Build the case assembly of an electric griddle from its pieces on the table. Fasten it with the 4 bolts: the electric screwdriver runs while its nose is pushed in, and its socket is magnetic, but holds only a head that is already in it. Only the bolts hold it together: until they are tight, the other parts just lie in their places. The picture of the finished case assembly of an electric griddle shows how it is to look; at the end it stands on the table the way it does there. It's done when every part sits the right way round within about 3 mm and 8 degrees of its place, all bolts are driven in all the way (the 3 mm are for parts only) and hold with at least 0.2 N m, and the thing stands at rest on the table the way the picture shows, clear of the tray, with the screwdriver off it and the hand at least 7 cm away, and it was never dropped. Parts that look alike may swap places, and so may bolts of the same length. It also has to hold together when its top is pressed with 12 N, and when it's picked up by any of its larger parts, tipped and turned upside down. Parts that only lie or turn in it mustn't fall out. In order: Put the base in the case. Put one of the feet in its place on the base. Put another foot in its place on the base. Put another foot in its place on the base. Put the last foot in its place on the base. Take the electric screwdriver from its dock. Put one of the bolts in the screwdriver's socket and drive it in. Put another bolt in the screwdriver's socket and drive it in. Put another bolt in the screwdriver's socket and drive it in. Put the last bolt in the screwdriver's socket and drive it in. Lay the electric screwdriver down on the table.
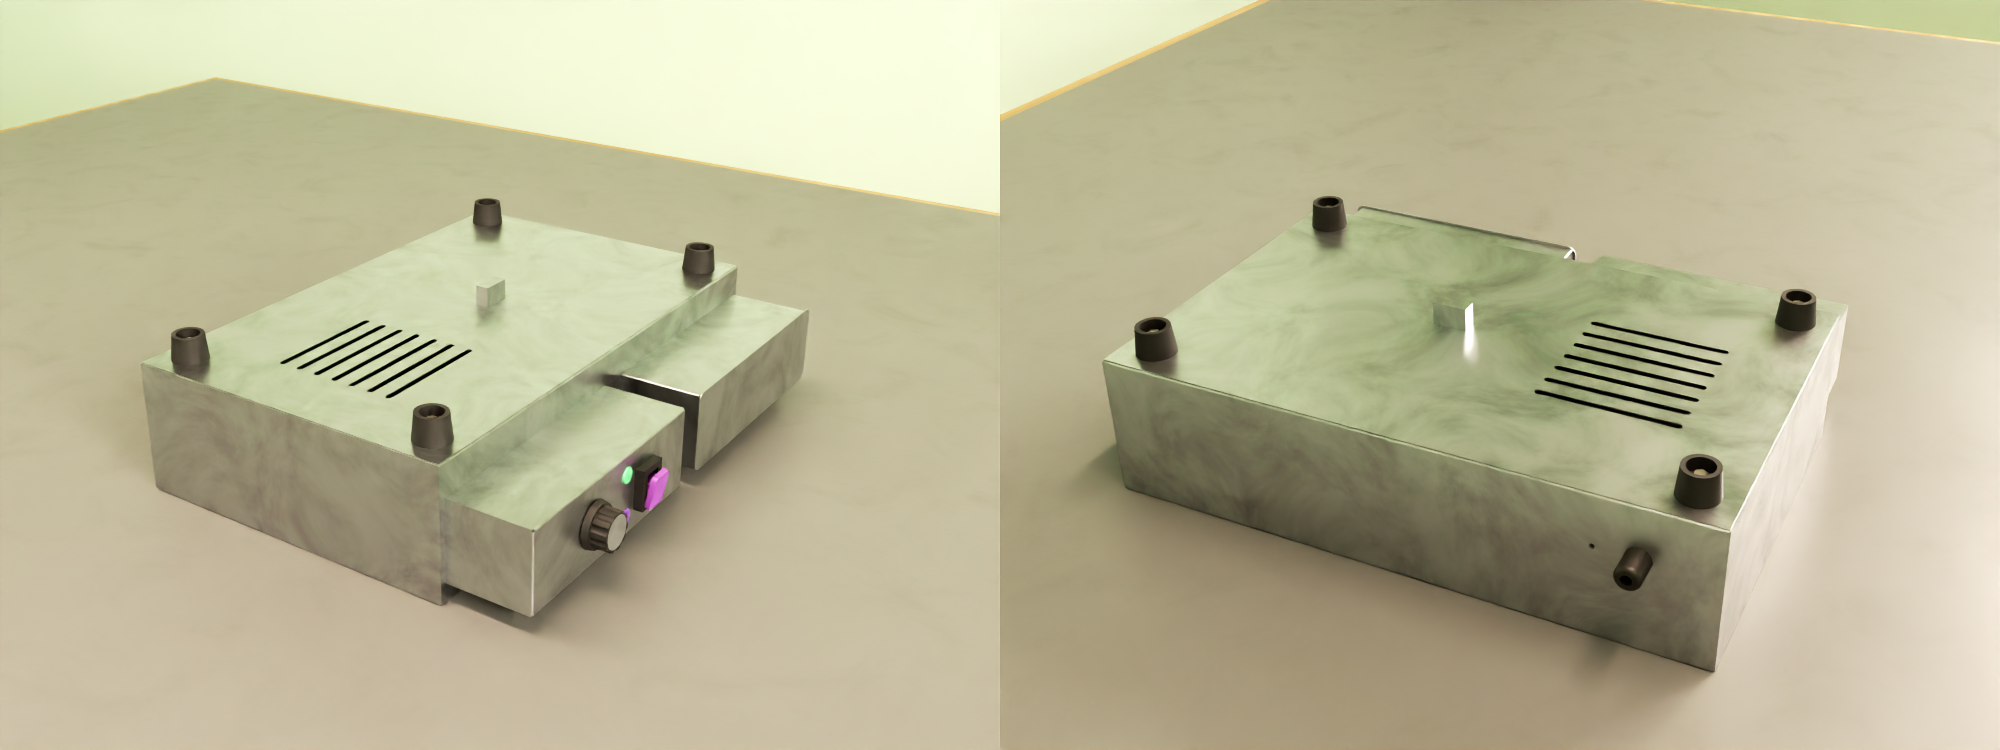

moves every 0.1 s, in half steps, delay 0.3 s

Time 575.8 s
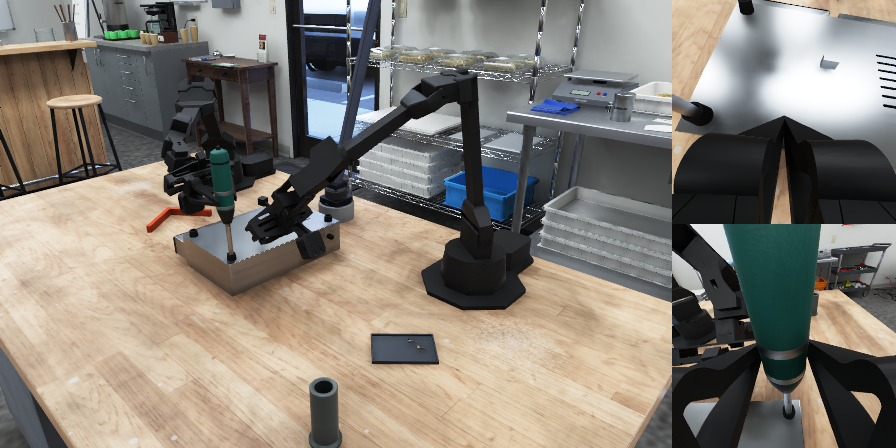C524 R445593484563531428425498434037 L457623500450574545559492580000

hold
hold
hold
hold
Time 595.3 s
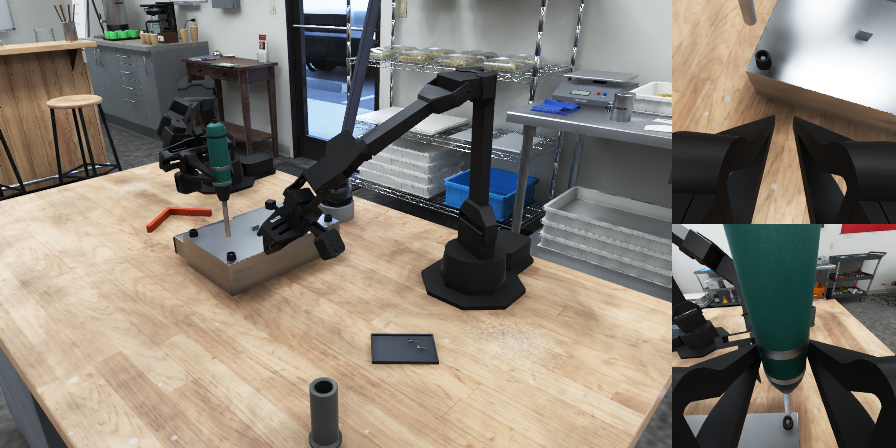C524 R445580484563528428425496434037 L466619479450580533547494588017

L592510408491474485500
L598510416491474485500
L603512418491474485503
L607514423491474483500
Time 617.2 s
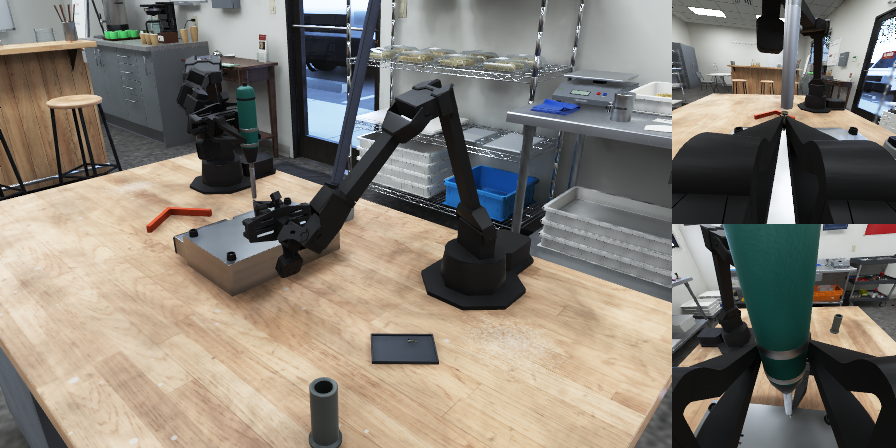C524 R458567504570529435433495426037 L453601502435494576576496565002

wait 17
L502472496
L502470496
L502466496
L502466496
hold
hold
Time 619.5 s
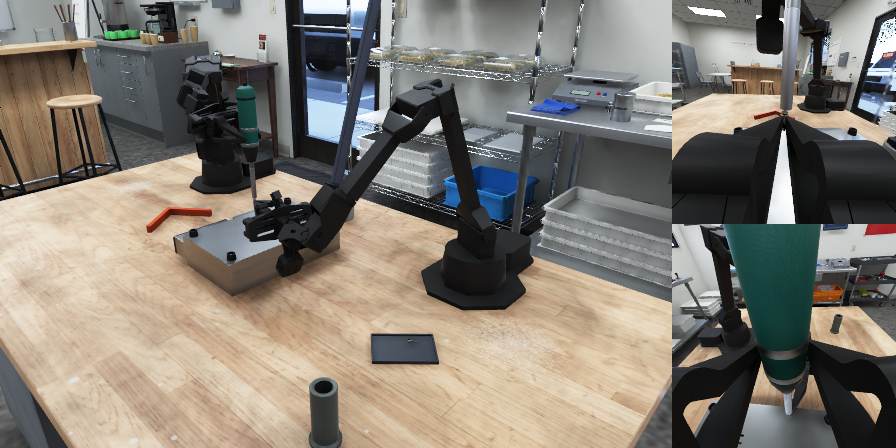C524 R458567504570529435433495426037 L453600502435494576576496565002

hold
hold
hold
hold
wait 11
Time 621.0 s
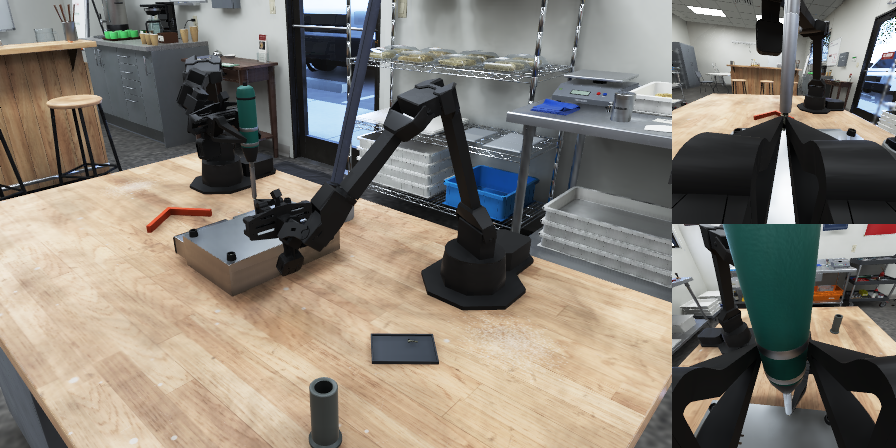C524 R458566504570529435433495426037 L454599502435494576576496565002

hold
hold
hold
hold
L500476498
L500478498
L500482500
L498484500
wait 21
L498486502
hold
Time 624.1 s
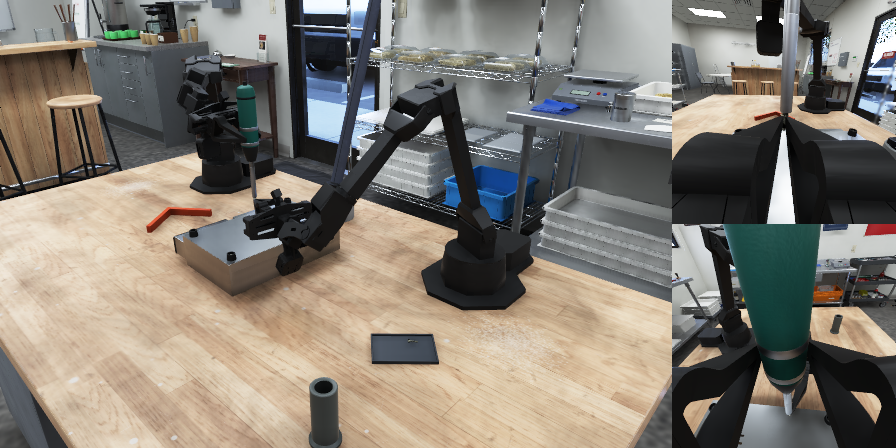C524 R458566504570529435433495426037 L454599502435494575576497565002

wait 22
L500484504
L500480504
L500476506
L502472506
L502470506
L502470506
hold
hold
hold
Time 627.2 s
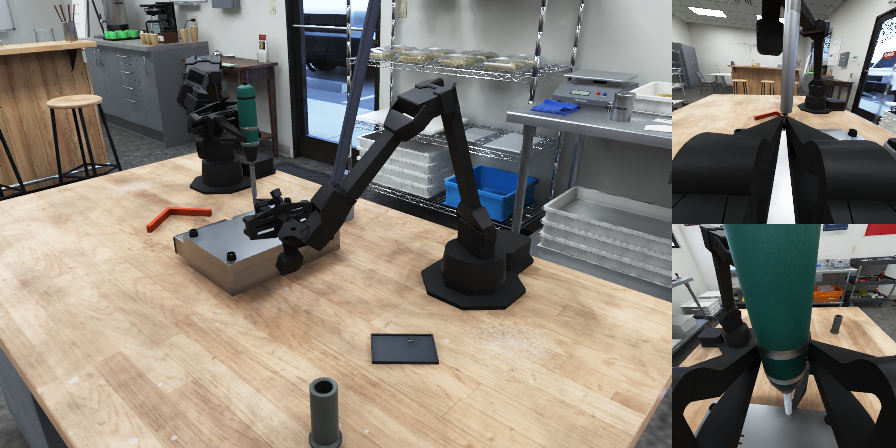C524 R458566504570529435433495426037 L453599502435494575576496565002

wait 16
L504474500
L504476498
L504478496
L506480494
hold
hold
hold
hold
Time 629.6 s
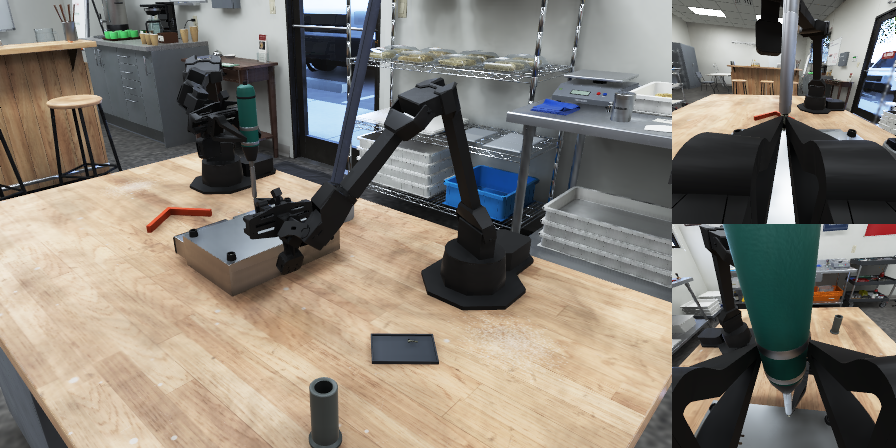C524 R458566504570529435433495426037 L454599503435494576576496565002

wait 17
L500482498
L498482500
L496482502
L494482502
hold
L494482504
hold
hold
hold
hold
hold
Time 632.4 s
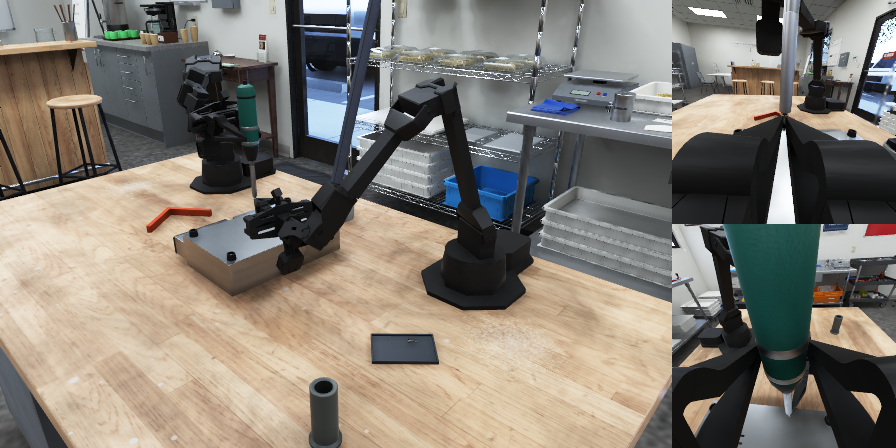C524 R458566504570529435433495426037 L454599503435494575576496565002

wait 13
L496478500
L496474500
L498470500
L500468500
L502466502
hold
hold
hold
R501432514
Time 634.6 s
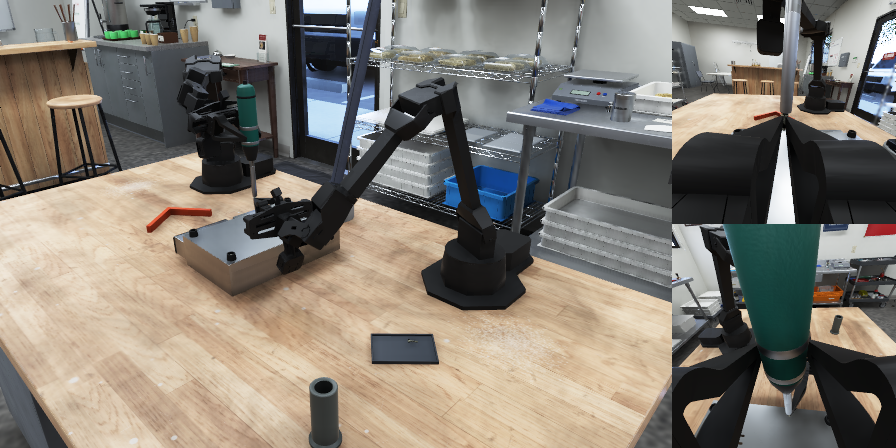C524 R458566504570528435433495426037 L454599503434494575576495565002

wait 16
L502470500
L502472498
L504474498
L504474496
L504476496
hold
hold
hold
hold
hold
hold
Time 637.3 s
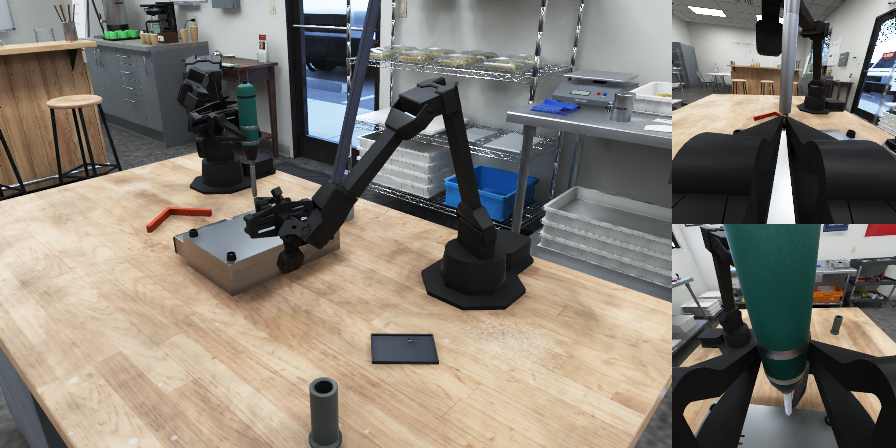C524 R458566504571528435433495426037 L454599503435494576576496565002

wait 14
R501438512 L502474496499500508500
R499446512490500495500 L502468498499500510500
R499454510492500497500 L502460498501500512500
R500462506 L502454500501500514500
R500470506494500498500 L502448500501502516500
R500478504496500500500 L502440502
R500488504498500500500 L502432502503502518500
R502496504500500502500 L502426504503502520500
hold
R500484506496500500500 L500436502501500518500
R496472506494500500500 L498446500499500516500
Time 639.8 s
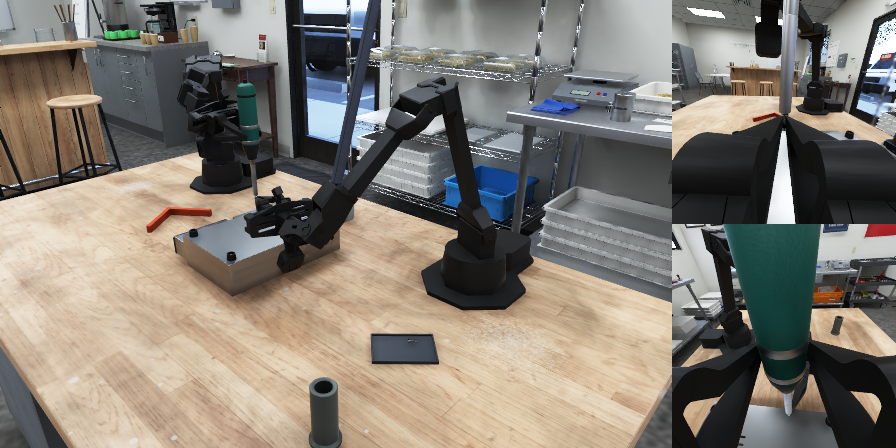C524 R458565504571528435433496426037 L454598503435493576576496565002

R495458508492500497500 L498454498497498512500
R493454510490502497500 L498458498
R493452510 L498458498
L498458498
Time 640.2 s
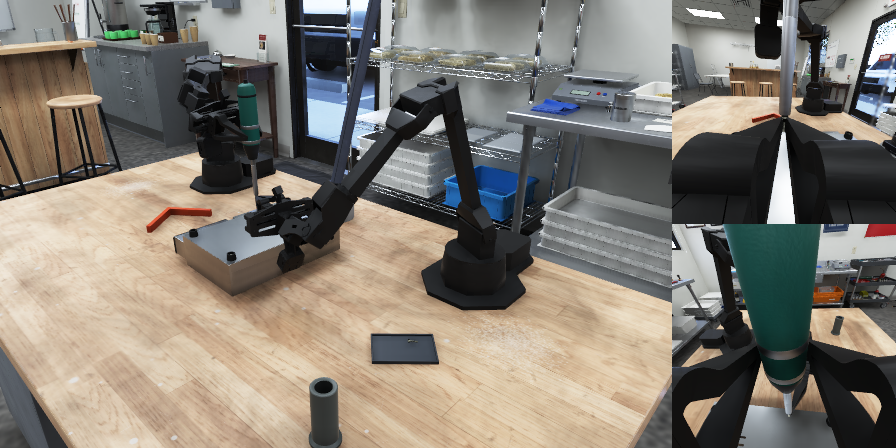C524 R458565505571528435433496425037 L455598503436493576577496564002

hold
R495452510
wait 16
R495456508492500499500 L500456498
R495462508 L498452498501500514500
R498468506494500500500 L500446498
R498474506 L500440500501500516500
R498480504496500500500 L502436500503502518500
R500486504 L502430502503502520500
R502492502498500500500 L504428502
R502498502500500502500 L502426502503502522500
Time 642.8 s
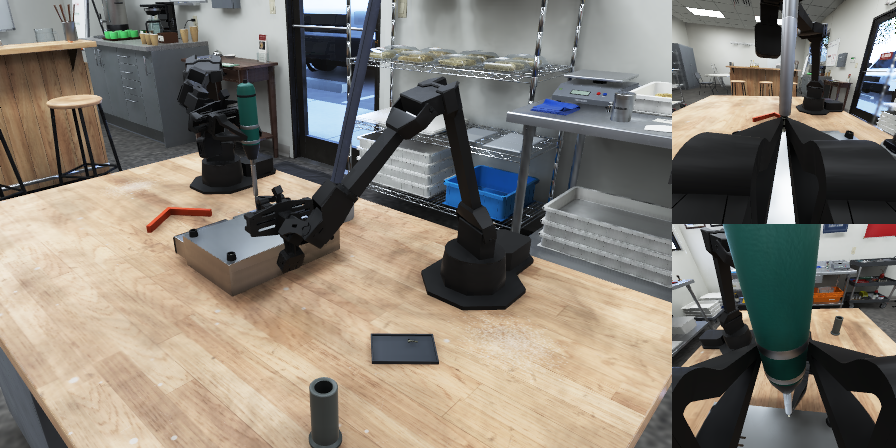C524 R458565505571528435433496426037 L454598503435493576576496564002

R500494502498500502500 L502430502503502520500
R498482502496500500500 L500442500501500516500
R496470502494500500500 L498454498499498514500
R492458503490502497500 L496462498497498510500
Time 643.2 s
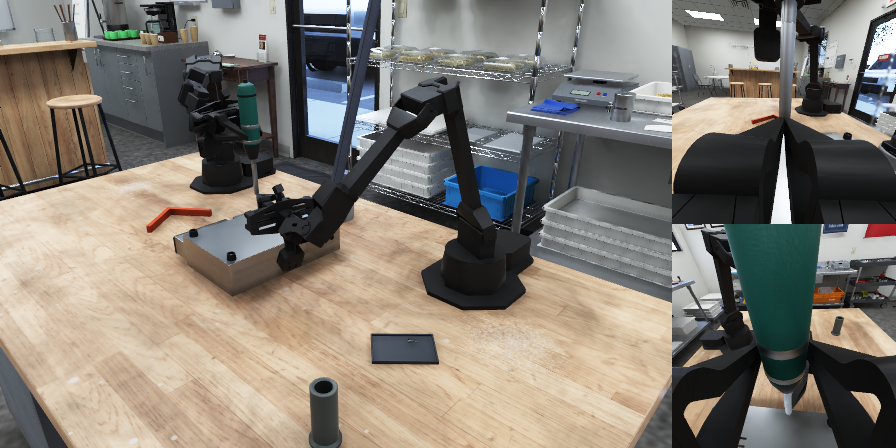C524 R459565505571528435433496426037 L455596503436492577577497564000

R492454503 L496464496
R492454503
L498464498
hold
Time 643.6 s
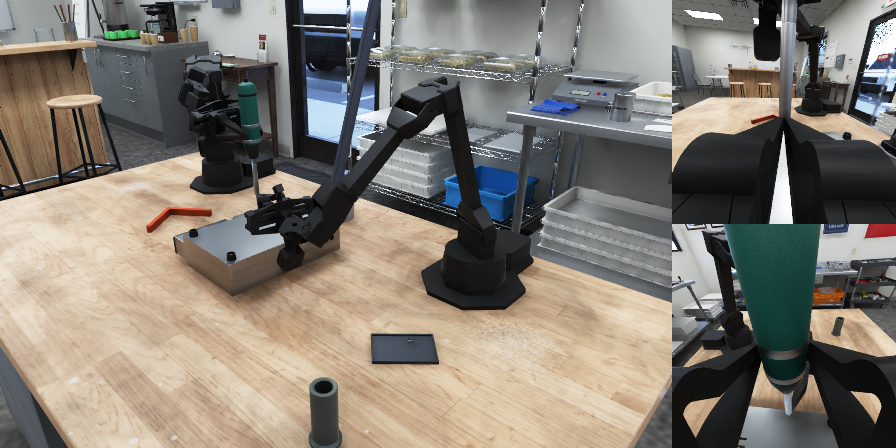C524 R459565505571527435433496425037 L455597503436492577577497564000

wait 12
L498464498
hold
hold
hold
R494454506 L498466498499498510520
R494450506490502497500 L498468498
R497444508 L498472496499500508500
R503440512488500495500 L498474494
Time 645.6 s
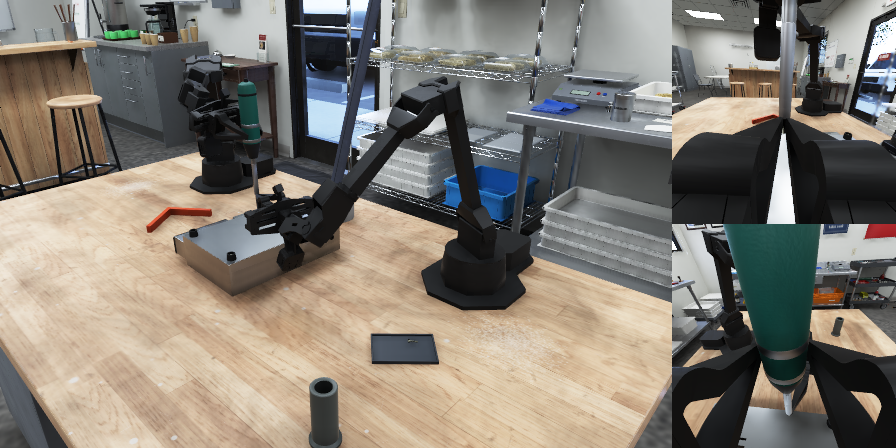C524 R459565505571527435433496425037 L455597503436492577577497564002

R509436515 L498476494
L498476494502498506500
hold
hold
hold
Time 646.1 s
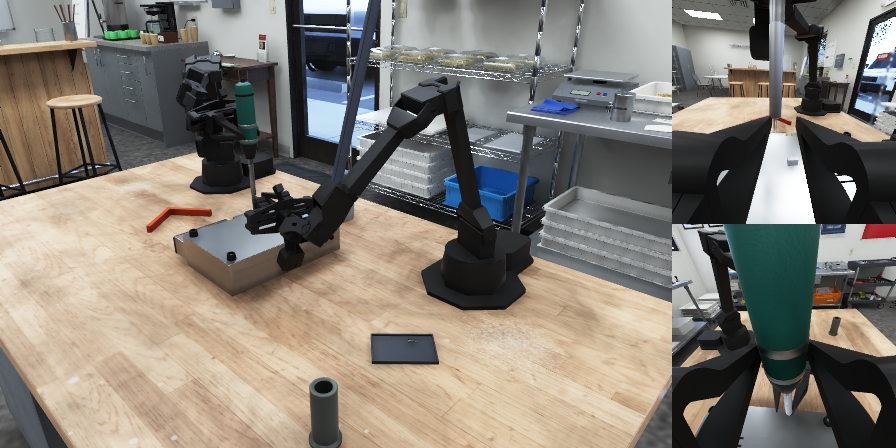C524 R457565504570527434433495426037 L455597503437492577577497563022

hold
hold
hold
hold
hold
hold
hold
hold
L498478494
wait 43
L500478494500500506505
R501438512 L504476494
R497436514 L509476491500500506515
R489432515488502495500 L515476483
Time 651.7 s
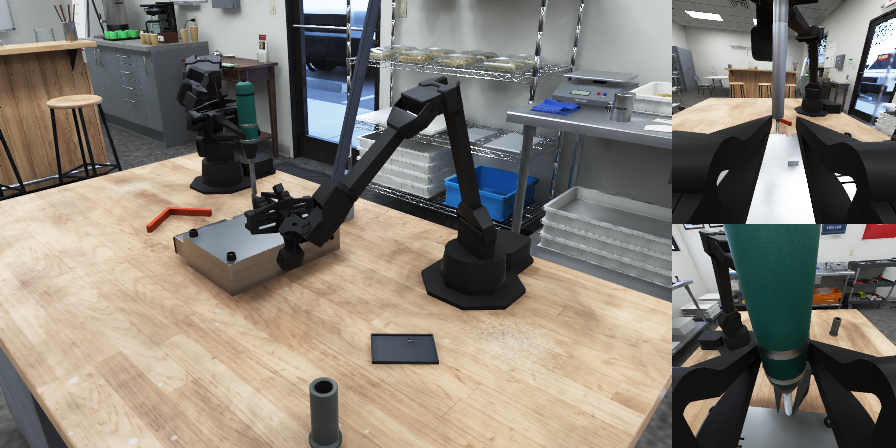C524 R458565504570527434433495426037 L455596503436492577577497564022

R477426517486502495500 L520476475497500508519
R457426519486502497500 L526476468
R434424524488502497500 L526478462497498508517
R410422532488502499500 L511480461500494506500
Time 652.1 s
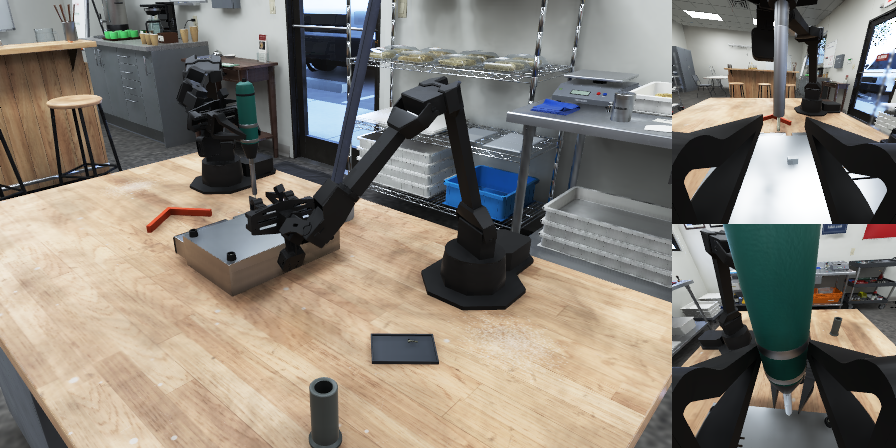C524 R458565504570527435433495426037 L456596502437492577577497563043

R393426537488500499500 L486482461500488506503
R387440543488500499500 L454478471501480508500
R387458547490498499500 L425476479503474508500
R393476551 L409474486506472506500
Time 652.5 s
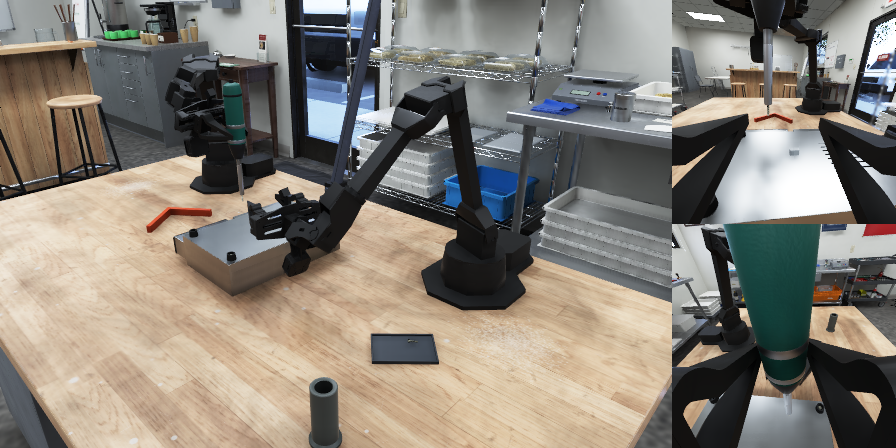C524 R449565506570529435433495426037 L458596496435492576576498565066

R403490552 L406472494506472506500
R419500547 L420472497506476504500
R437506538 L438472496504482504500
R458514525490502495500 L460476495
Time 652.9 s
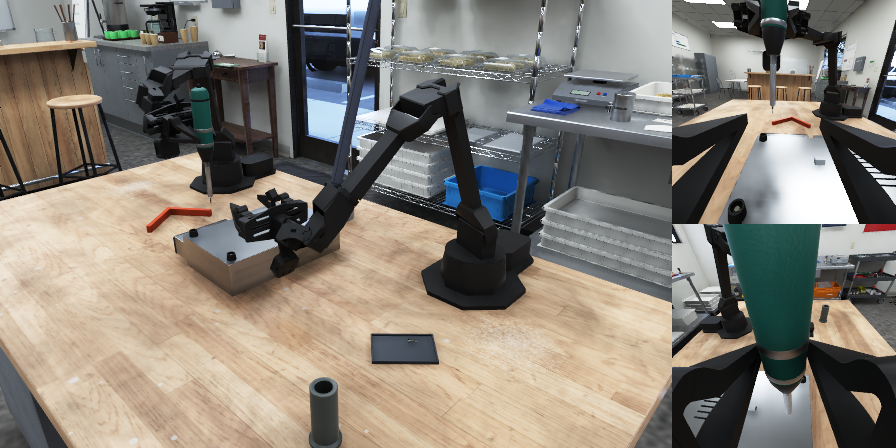C524 R431569510571531436434494425037 L449595493426490567567497574066

R475516514492502495500 L476478496502494506500
R488504505
R494494500
R494486498
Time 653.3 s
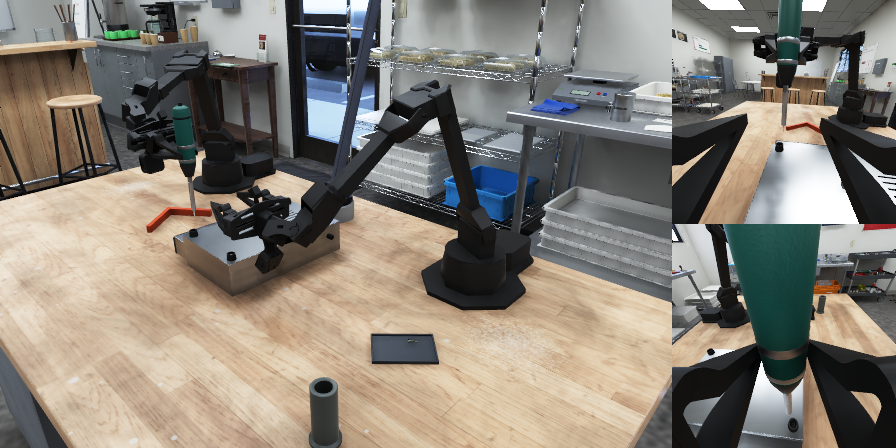C524 R420579515571531436434495425037 L440594493420489559560495580066

R494480498
hold
hold
hold
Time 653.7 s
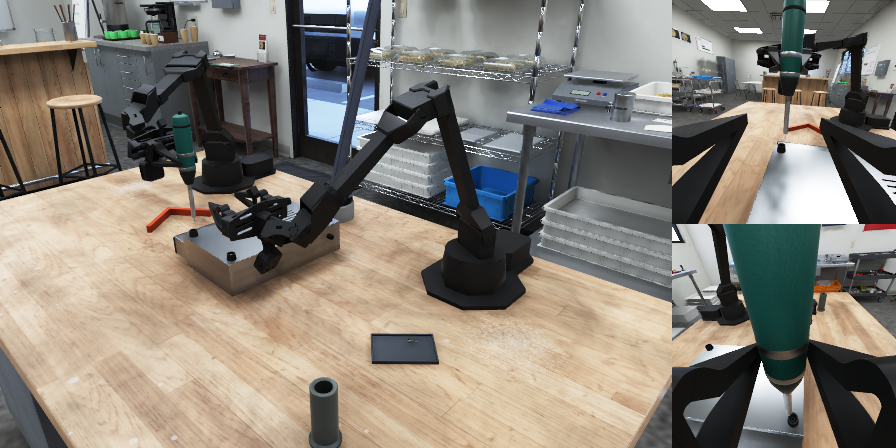C524 R420583515571530436435495425037 L439594492420488559559495580066

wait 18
R492474494
R489480489
R487484487
R485480487
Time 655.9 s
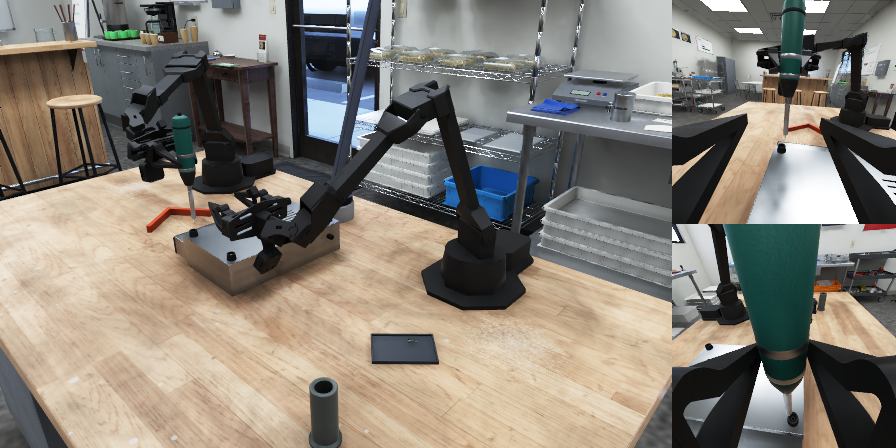C524 R420583515571530436434495425037 L439594492420488559559495580066

R487472489
hold
R495458492
hold
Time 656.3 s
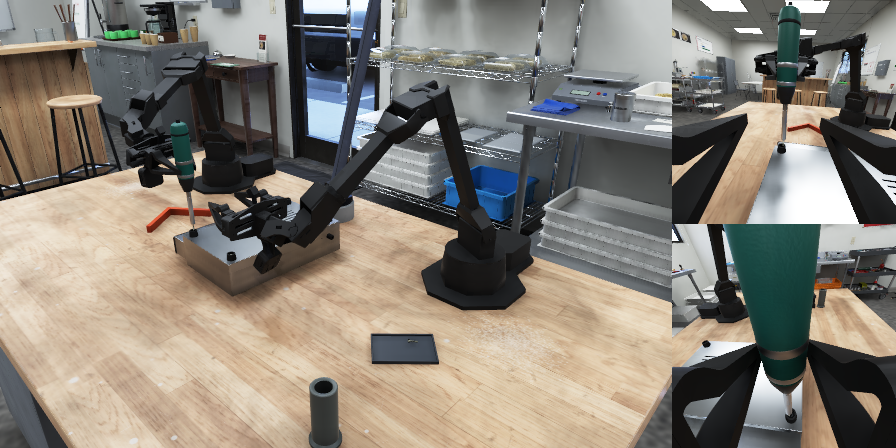C524 R418587514571531437434496425037 L439594492420488559559495580066

hold
hold
hold
hold
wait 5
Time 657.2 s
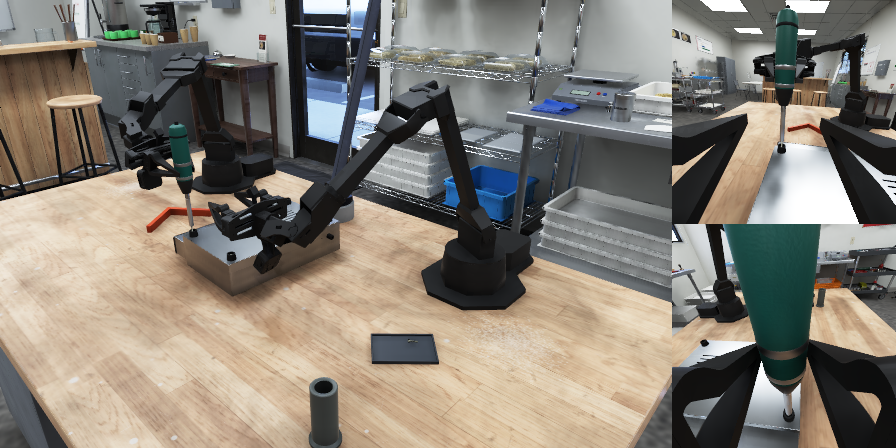C524 R418588514571531436434496425037 L439594492420488559559495580066

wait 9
R500456494
R502454494
R504450494
R506450494
R508448495
hold
hold
hold
hold
hold
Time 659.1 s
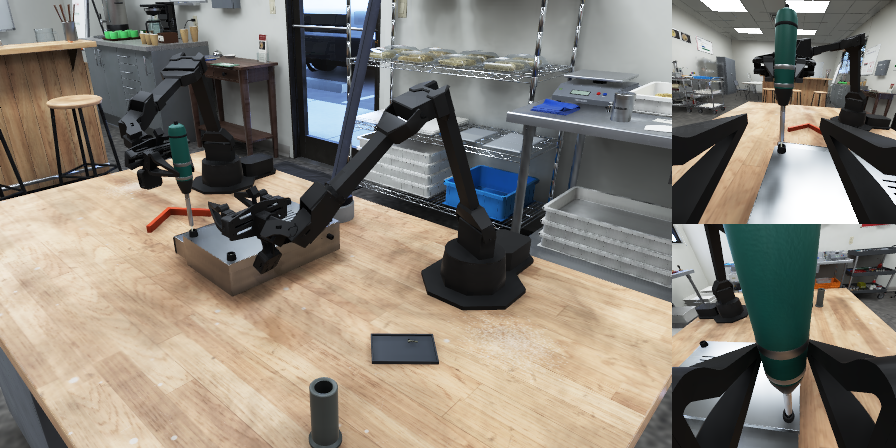C524 R418587514570531436434496425037 L439594492420488559559495580066

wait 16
R504450498
R502450500
R500450500
R500450502
hold
hold
hold
hold
hold
hold
hold
hold
hold
hold
hold
hold
hold
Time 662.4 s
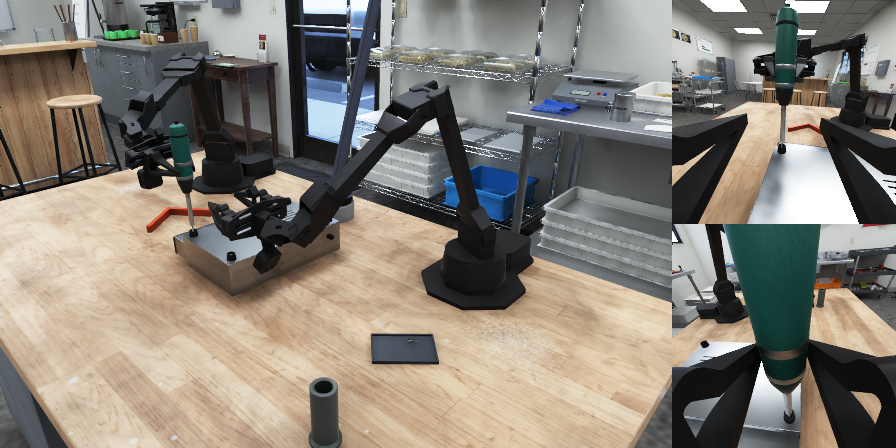C524 R418587514571531436434496425037 L439594492420488559559495580066

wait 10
R498454502
R500458502
R500464504
R500472504
R500476504
R500474502
R500476502
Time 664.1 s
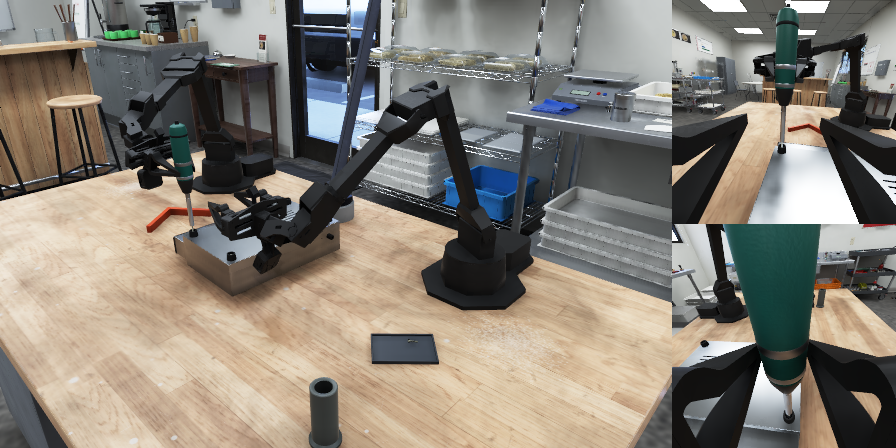C524 R418588514571531436434496425037 L439594492420488559559495580066

hold
hold
hold
hold
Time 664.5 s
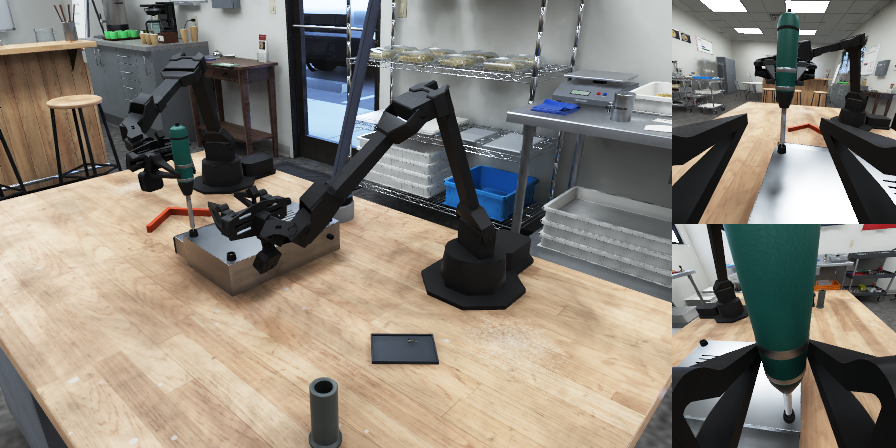C524 R418589514571530436434495425037 L439594492420488559559495580066

hold
hold
hold
hold
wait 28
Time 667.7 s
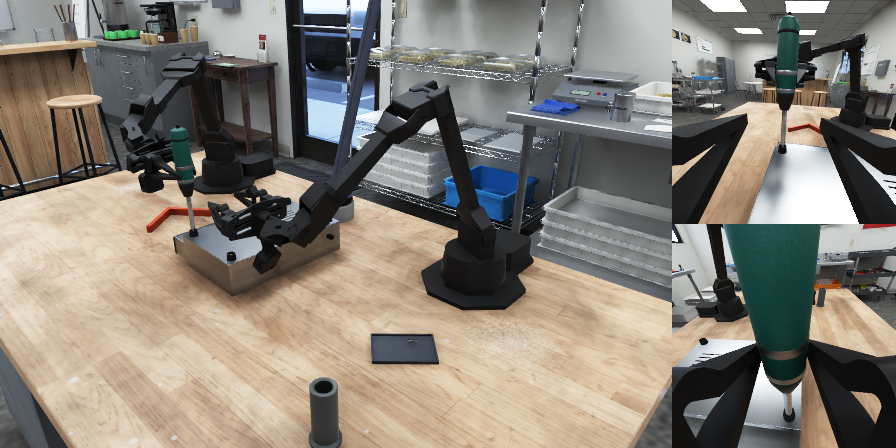C524 R418590514571530436434495425037 L439594492420488559559495580066

hold
hold
hold
hold
hold
hold
hold
hold
hold
hold
hold
hold
hold
hold
hold
hold
hold
hold
hold
hold
hold
hold
hold
hold
hold
hold
R498464498
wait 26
R496462496
R496458496
R496456494
R495454492
R495452492
R495454492
hold
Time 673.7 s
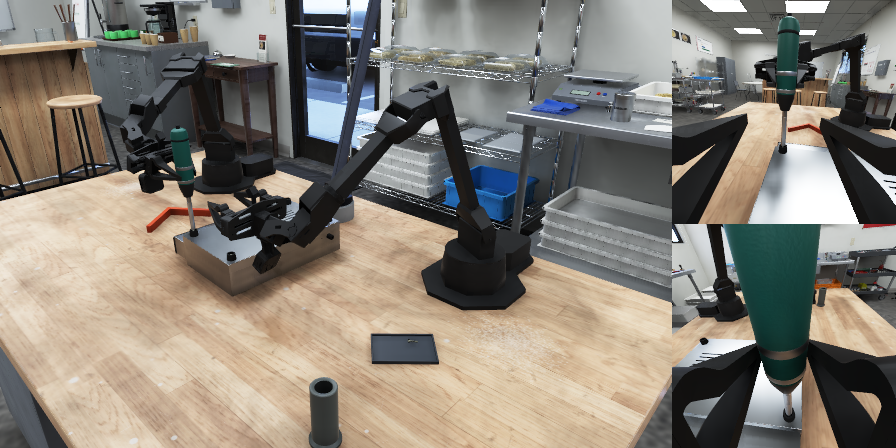C524 R418590514571530436434496425037 L439594492420488559559495580066

hold
hold
hold
hold
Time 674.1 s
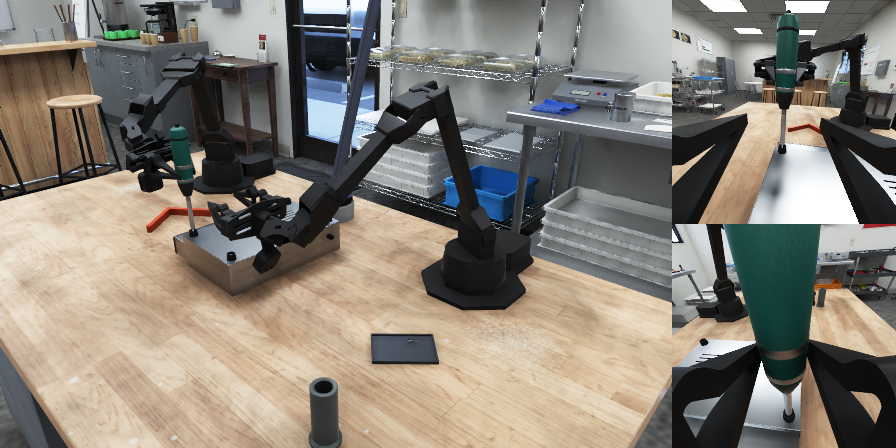C524 R418589514571530436434496425037 L439594492420488559559495580066

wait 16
R494458496
R494456498
R494454498
hold
R496452498
hold
R496452498
hold
hold
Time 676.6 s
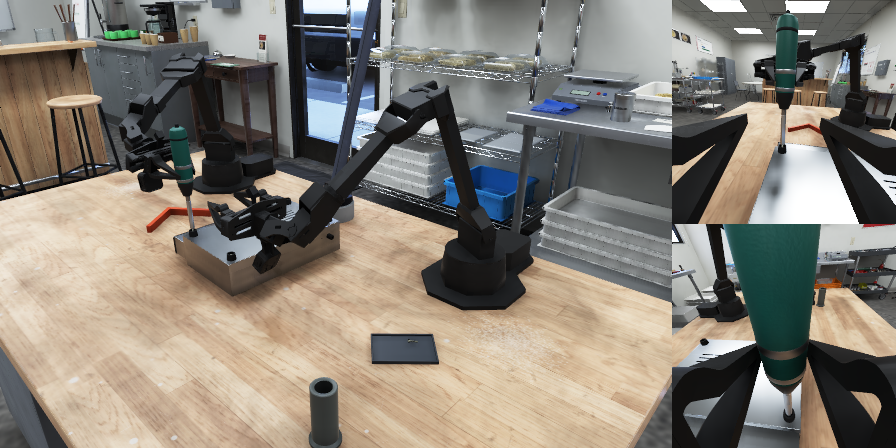C524 R418589514571531436434496425037 L439594492420488559559495580066

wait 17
R496456498
R498462498
R498468498
R496478498
R498484498
R496486498
hold
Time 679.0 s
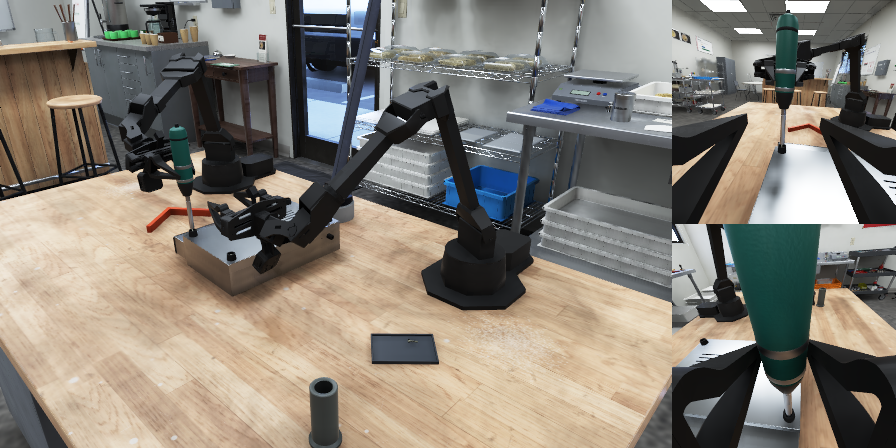C524 R418589514571530436434495425037 L439594492420488559559495580066

R496480498
hold
hold
hold
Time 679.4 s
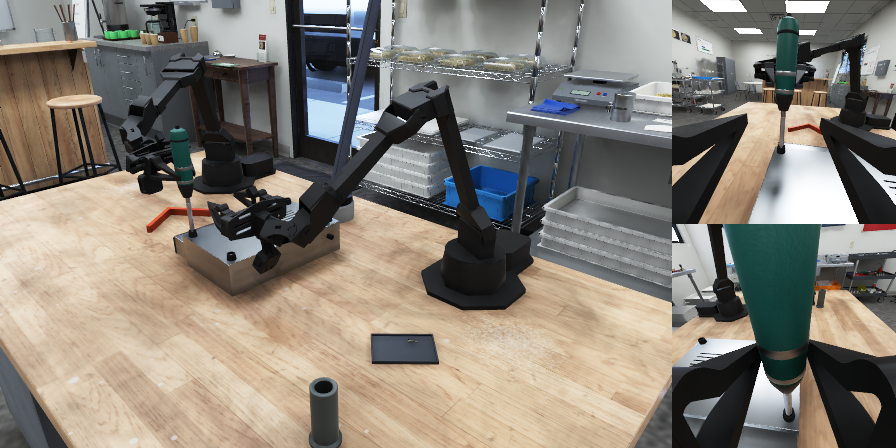C524 R418590514571529436434494425037 L439594492420488559559495580066

hold
hold
hold
hold
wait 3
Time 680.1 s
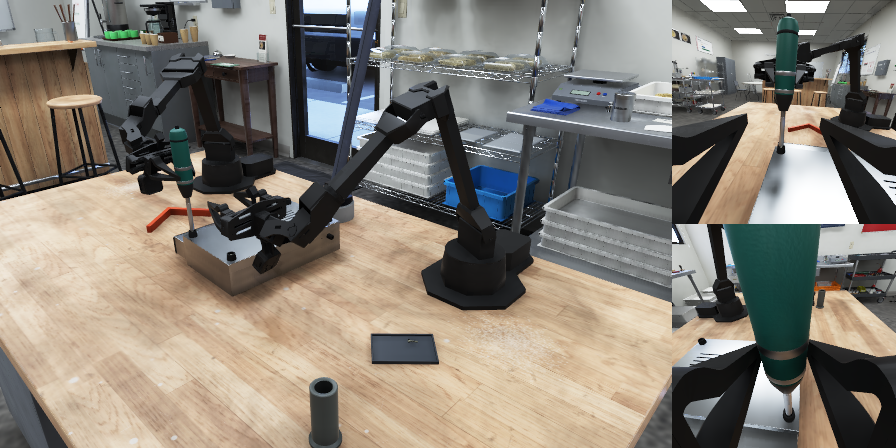C524 R418590514571529436434495425037 L439594492420488559559495580066

hold
hold
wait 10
R496474498
R496470496
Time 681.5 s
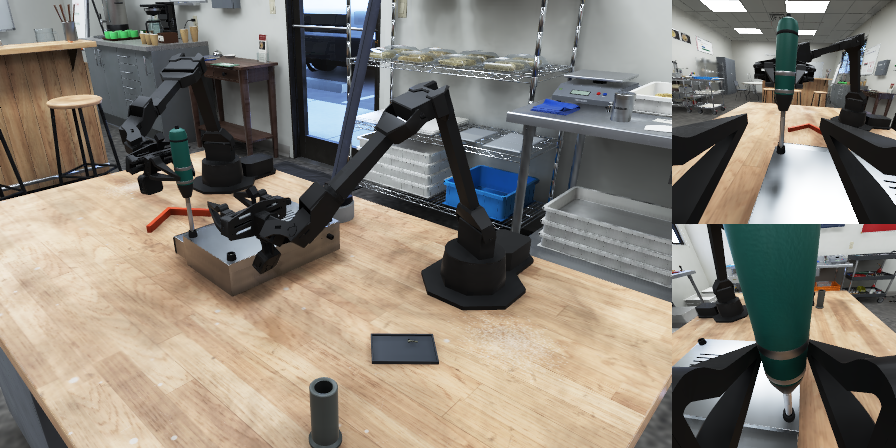C524 R418590514571529436434495425037 L439594492420488559559495580066

R496462496
R496454494
R494448494
R494446494
R494448494
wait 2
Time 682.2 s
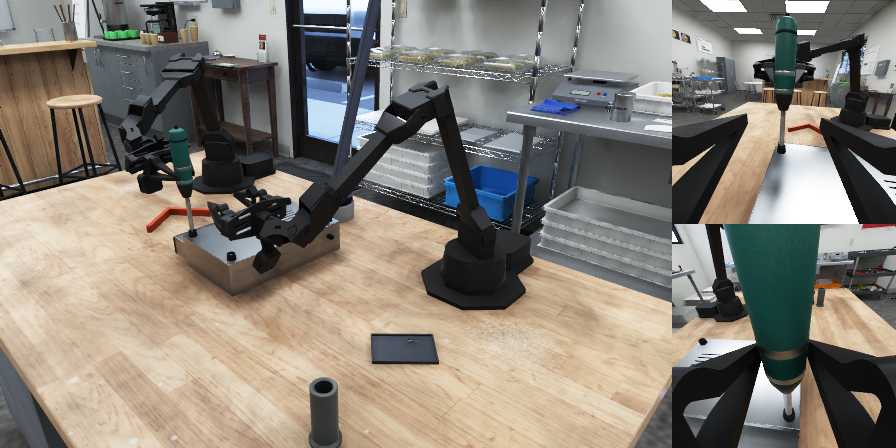C524 R418590514571530436434496425037 L439594492420488559559495580066

hold
hold
hold
hold
